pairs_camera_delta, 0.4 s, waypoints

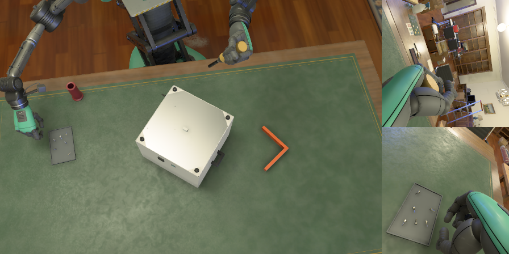R -575 13 1303, 11 33 94, 11 93 -34, 2, tips 18 34 107, 18 59 108, 6 44 74, -10 40 66, -21 39 60. L 91 -188 912, -69 54 -49, -59 -81 -6, 0, tips 36 -63 103, 20 -35 71, 5 -34 70, -9 -32 63, -22 -31 61. Base. Camera 1296, 0 -36 -93

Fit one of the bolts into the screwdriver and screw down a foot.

R: position x=+4 y=+20 z=+4 rotation rx=+0.2 ry=+1.6 rz=-4.6 grip=+1 thumb thumb_x=+0 thumb_y=+0 thumb_z=+0 index index_x=+0 index_y=+0 index_z=+0 middle middle_x=+0 middle_y=+0 middle_z=+0 ring ring_x=+0 ring_y=+0 ring_z=+0 little little_x=+0 little_y=+0 little_z=+0 | L: position x=+112 y=+16 z=+39 rotation rx=+7.4 ry=-10.7 rz=-1.4 thumb thumb_x=-1 thumb_y=-2 thumb_z=-1 index index_x=+1 index_y=-8 index_z=-16 middle middle_x=+0 middle_y=-10 middle_z=-10 ring ring_x=+0 ring_y=-9 ring_z=-10 little little_x=+0 little_y=-9 little_z=-16 | base forward=+0 left=+0 turn_left=+0.0
